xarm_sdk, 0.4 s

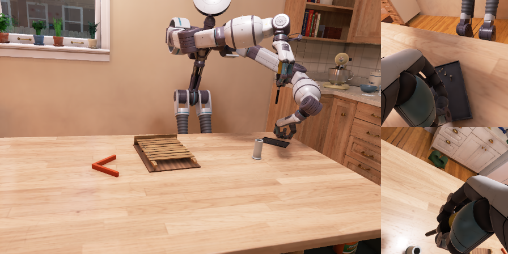R 883 79 381, -14 -3 -99, 96 -25 -13, 19, tips 22 39 153, 34 78 154, 9 80 154. L 690 287 31, -13 16 -98, 57 82 5, 0, tips 24 -49 133, 28 -65 135, 9 -56 78. Base. Camera 2049 -702 539, -91 30 -29, 29 96 8
right.set_servo_cartesian([882.7, 78.9, 381.0, -172.6, 3.8, 75.7])
right.set_gripper_position(138)
right.move_thumb(21.9, 39.0, 152.6)
right.move_index(33.6, 77.5, 154.4)
right.move_middle(8.8, 79.9, 153.7)
left.set_servo_cartesian([690.2, 287.5, 31.2, 176.9, -11.4, 145.9])
left.set_gripper_position(0)
left.move_thumb(24.2, -49.2, 132.9)
left.move_index(28.3, -65.1, 135.2)
left.move_middle(8.8, -55.9, 78.4)
base.move(0.0, 0.0, 0.0)

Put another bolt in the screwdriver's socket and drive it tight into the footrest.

right.set_servo_cartesian([882.4, 78.5, 382.6, -172.6, 3.7, 75.6])
right.set_gripper_position(34)
right.move_thumb(21.9, 62.0, 144.6)
right.move_index(32.0, 69.0, 151.4)
right.move_middle(8.3, 66.2, 147.8)
left.set_servo_cartesian([697.0, 276.7, 52.4, 160.6, -17.3, 153.3])
left.move_thumb(24.3, -53.1, 130.9)
left.move_index(28.1, -62.2, 133.9)
left.move_middle(8.8, -55.2, 79.0)
